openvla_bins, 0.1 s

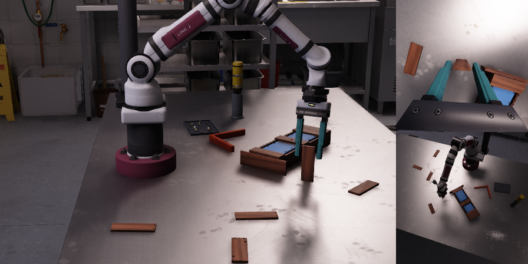R 290 55 1615, -9 99 11, -90 -13 43, 46. Camera 621, -1 -95 -30

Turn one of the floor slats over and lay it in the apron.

128 128 127 144 130 120 148
